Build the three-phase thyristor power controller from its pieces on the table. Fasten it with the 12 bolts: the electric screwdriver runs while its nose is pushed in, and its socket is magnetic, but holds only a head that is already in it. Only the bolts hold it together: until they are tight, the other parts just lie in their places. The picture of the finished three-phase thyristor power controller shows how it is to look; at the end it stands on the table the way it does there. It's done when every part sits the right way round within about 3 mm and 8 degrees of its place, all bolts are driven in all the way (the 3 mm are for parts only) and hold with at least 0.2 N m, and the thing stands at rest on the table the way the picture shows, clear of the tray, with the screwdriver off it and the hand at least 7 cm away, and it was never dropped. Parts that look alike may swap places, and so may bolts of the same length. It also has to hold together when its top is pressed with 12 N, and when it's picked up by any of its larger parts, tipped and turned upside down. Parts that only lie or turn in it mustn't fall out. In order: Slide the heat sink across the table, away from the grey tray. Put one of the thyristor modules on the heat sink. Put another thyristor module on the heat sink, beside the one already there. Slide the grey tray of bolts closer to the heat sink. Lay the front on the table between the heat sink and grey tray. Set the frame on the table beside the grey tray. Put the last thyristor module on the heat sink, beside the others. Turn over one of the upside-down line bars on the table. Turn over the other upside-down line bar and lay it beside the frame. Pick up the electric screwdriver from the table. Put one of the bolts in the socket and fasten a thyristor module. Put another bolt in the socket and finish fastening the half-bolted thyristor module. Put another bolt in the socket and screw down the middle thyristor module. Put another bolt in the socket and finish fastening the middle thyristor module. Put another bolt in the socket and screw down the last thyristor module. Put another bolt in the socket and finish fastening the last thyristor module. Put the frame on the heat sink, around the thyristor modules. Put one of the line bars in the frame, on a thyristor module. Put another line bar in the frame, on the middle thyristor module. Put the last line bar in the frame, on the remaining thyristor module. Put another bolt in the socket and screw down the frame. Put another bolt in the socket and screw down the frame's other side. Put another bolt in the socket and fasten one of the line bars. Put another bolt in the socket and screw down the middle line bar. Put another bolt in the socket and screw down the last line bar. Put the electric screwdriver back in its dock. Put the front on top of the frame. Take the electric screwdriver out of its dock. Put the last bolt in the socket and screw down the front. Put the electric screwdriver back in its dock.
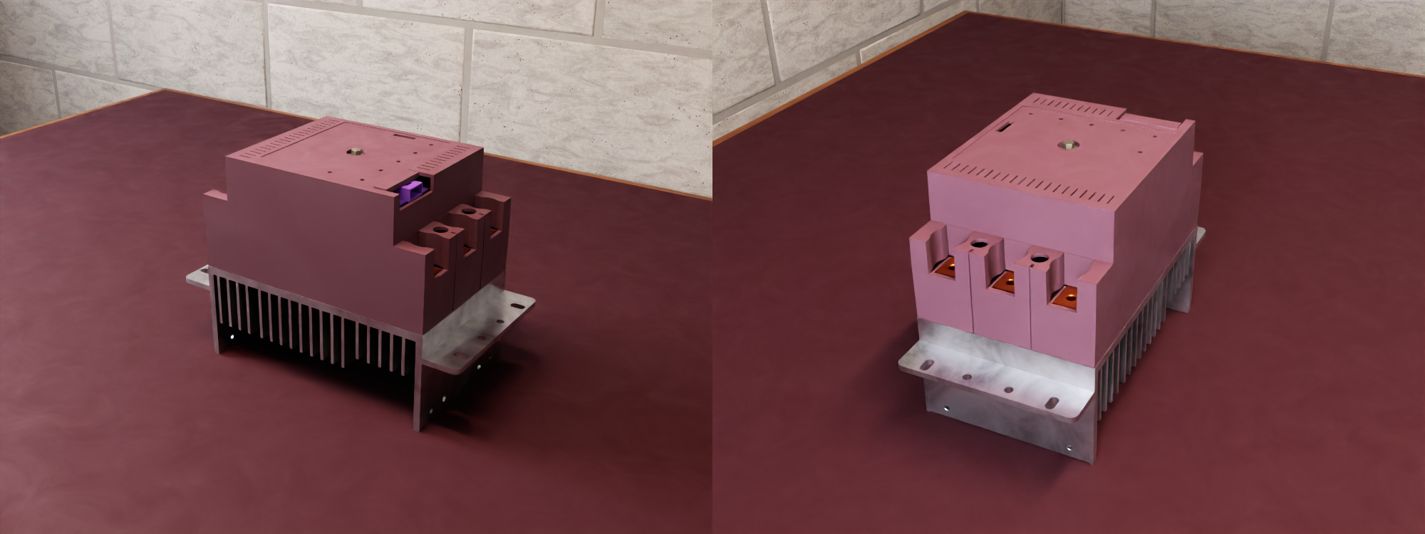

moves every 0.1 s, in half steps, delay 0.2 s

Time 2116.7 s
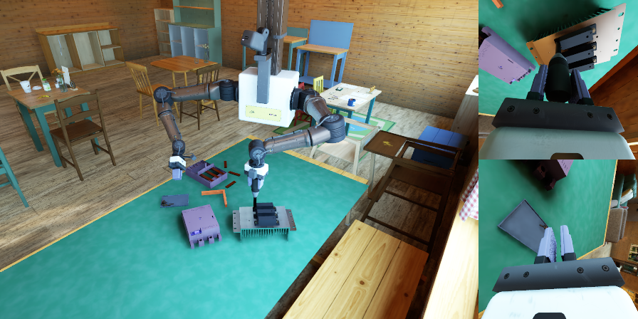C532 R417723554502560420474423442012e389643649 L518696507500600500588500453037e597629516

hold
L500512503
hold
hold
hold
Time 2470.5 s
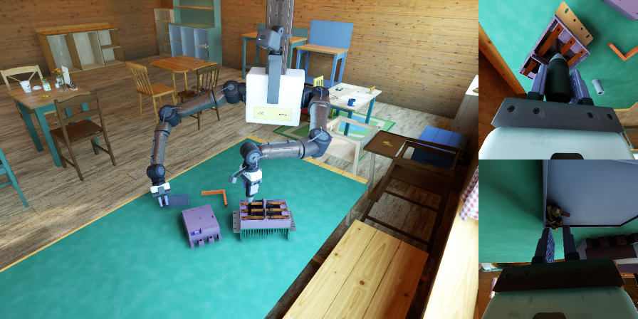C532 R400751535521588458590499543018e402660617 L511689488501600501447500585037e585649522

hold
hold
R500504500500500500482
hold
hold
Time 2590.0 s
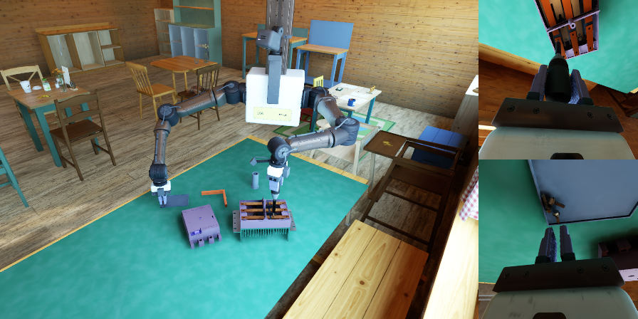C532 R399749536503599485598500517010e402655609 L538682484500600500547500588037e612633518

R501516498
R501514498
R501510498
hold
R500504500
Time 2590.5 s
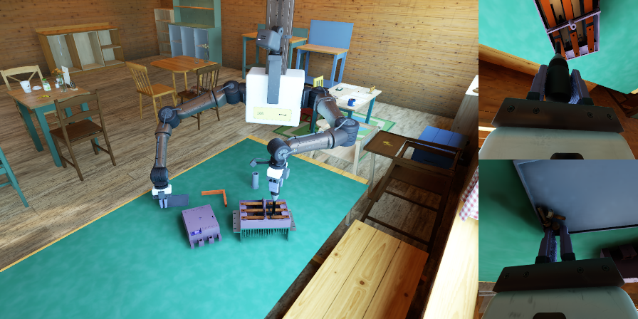C532 R400754536504598479599500516010e403658609 L537683484500600500547500588037e612634518

hold
hold
hold
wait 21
L503500500
hold
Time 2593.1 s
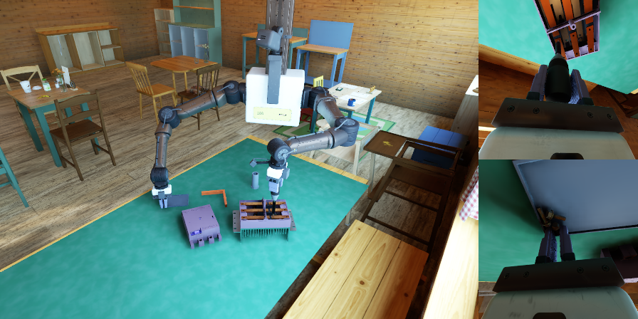C532 R400755536504598479599500516010e403658609 L537683484500600500547500588037e612634518

L502502501
L500502500
L501504498
L501506498
L501508498
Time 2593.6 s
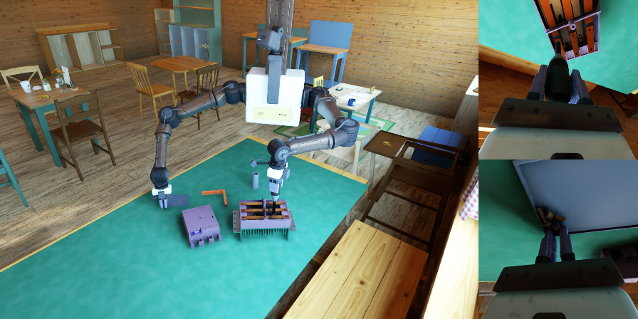C532 R400755536504598479599500516010e403658609 L538684484500600500547500588037e612634518

hold
hold
L500498500
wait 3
R500504500500500500490 L500500500
L500506500
L500512500
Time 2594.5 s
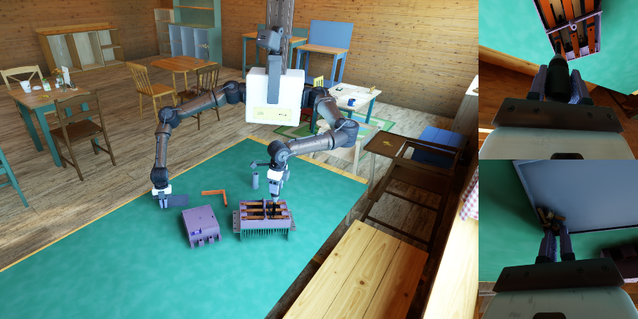C532 R400755536504598479599500516010e403658609 L538685484500600500547500588037e612635518

L500514500
R506504499 L501512498
L503512500
L502510501497500500500
hold
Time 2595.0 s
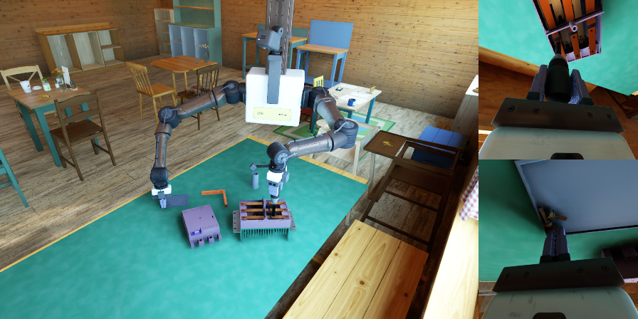C532 R399755536504598479599500516002e403658609 L538687484500600500547500588037e612637518

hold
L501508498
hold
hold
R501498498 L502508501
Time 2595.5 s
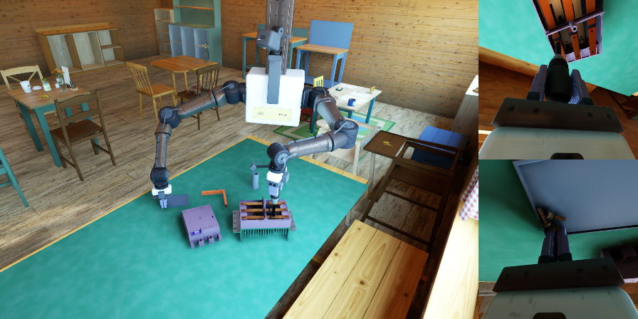C532 R400755536504598479599500516004e403658609 L538688484500600499547500588037e612637518

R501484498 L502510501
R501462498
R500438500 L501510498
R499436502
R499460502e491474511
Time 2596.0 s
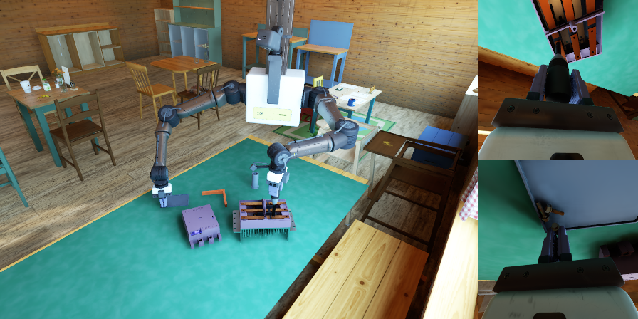C532 R400751536504598479599500517004e402656611 L538688484500600499547501588037e612637518

hold
hold
L500510500
hold
R500500500
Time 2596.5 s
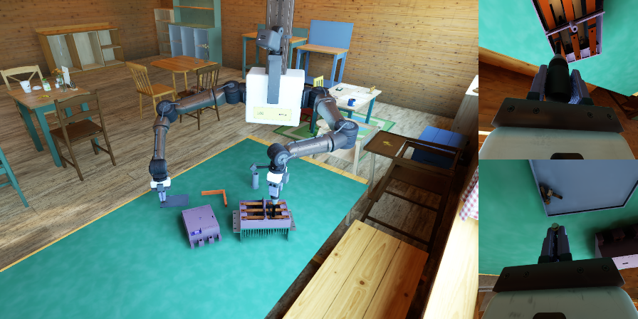C532 R400742536504598479599500516004e400651613 L538688484500600500547500588037e612637518

hold
hold
L501508498
hold
L501510498
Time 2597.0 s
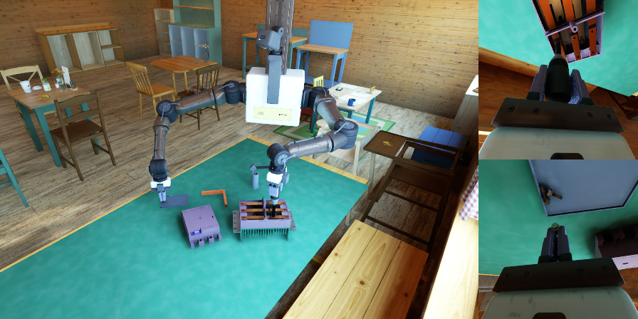C532 R400742536504598479599500516004e400651613 L538689484500600500547500588037e612637518

hold
hold
hold
L502510501
hold
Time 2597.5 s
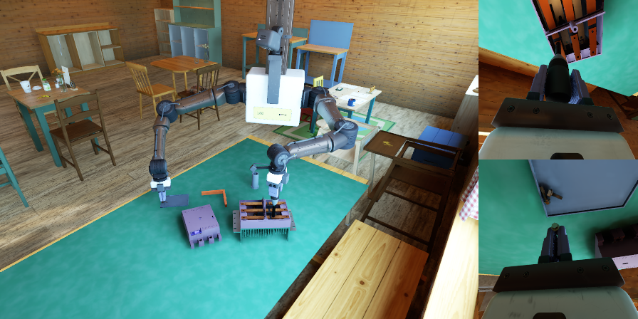C532 R400742536504598479599500516004e400651613 L538689484500600500547500588037e612637518

hold
L500510500
hold
hold
hold
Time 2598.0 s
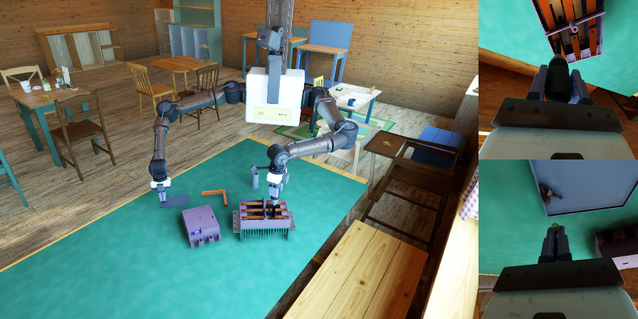C532 R400742536504598479599500516004e400651613 L538689484500600499547500588037e612638518

hold
hold
hold
hold
hold
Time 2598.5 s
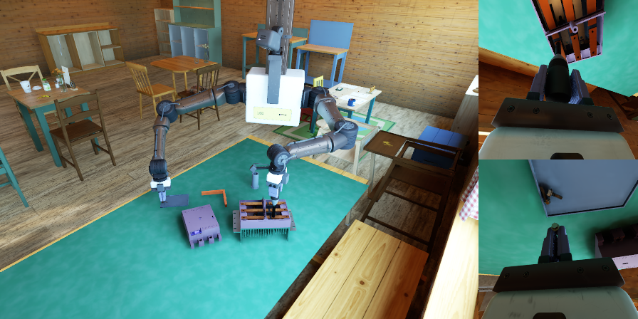C532 R400742536504598479599500516004e400651613 L538689484500600500547500588037e612638518

hold
hold
hold
hold
hold
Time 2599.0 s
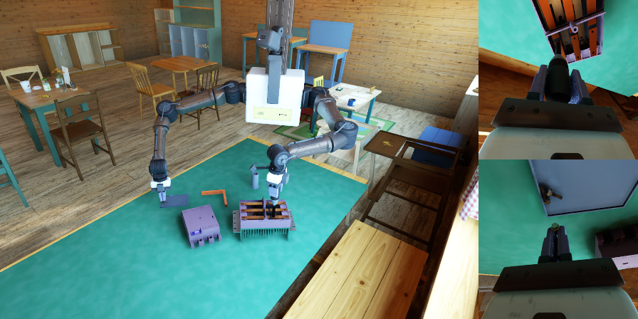C532 R400742536504598479599500516004e400651613 L538689484500600500547500588037e612638518

hold
hold
hold
hold
hold
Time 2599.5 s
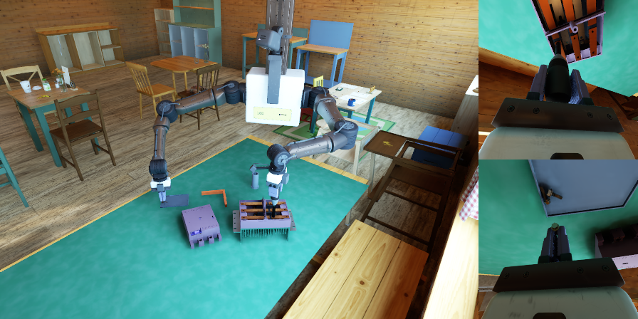C532 R400742536504598479599500516004e400651613 L538689484500600500547500588037e612638518

hold
hold
hold
hold
hold
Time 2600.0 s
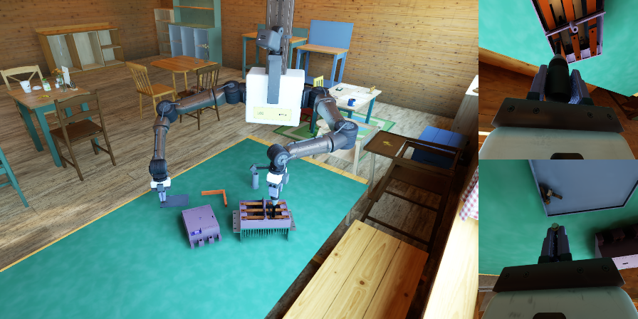C532 R400742536504598479599500516004e400651613 L538689484500600500547500588037e612638518

hold
hold
L500498500
L502482501
L503454500
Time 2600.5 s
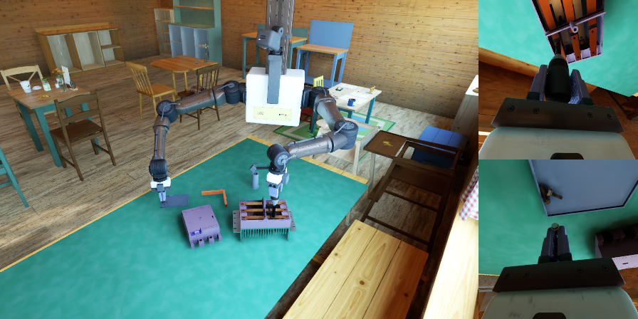C532 R400742536504598479599500516004e400651613 L538689484500600500547500588037e612638518

L504418498500500500500e504452498
L504410495
L501428496
L499458502
hold
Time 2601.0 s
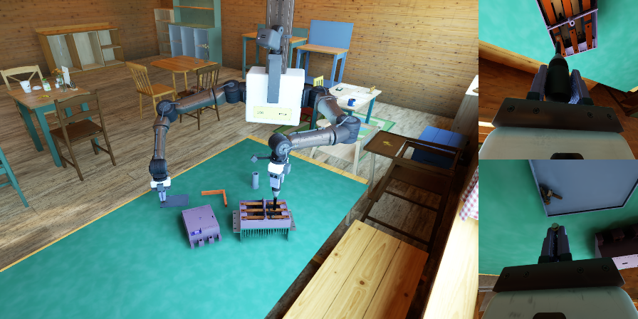C532 R400742536504598479599500516004e401651613 L538676484500600499547501588037e613630518

L500496500
hold
hold
hold
hold
hold
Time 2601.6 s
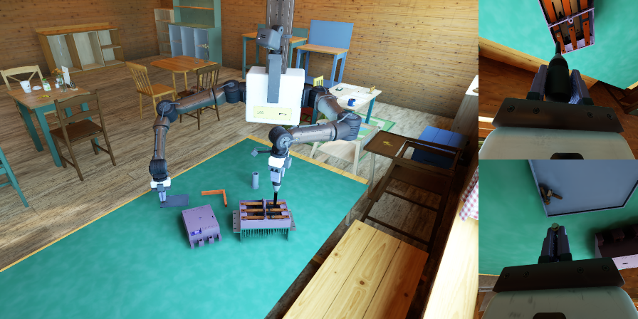C532 R400742536504598479599500516004e401651613 L538670484500600499547501588037e613628518

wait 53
R502500501500506500500 L487490503497498503500
R503500503503514497500 L467476509495496506500
R508500506502522494500 L441478518491492514500
R509498508504530493500 L415492528489488519500e464500499
R512500510505536491500 L406512541488488524500
R515500510506536489500e499498504 L405524551491490526500
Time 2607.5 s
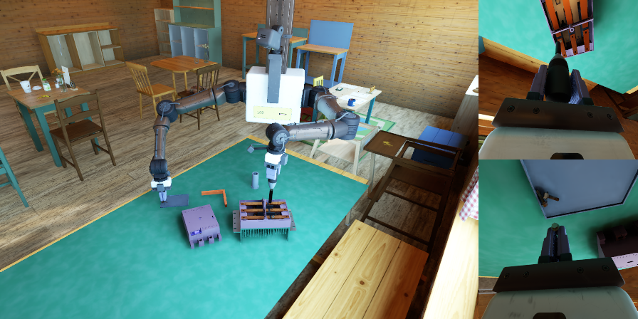C532 R401742536504598480600497507004e401651613 L532667486495600495544506590037e610627518

R515498507505536491500 L412530557494490529500
R515500507505536491500 L415536559497490529500
R515502510505536491500 L421542561499490530500
R514500511505536491500 L424542567500492531500
R512500510506538492500 L427544569501492530500
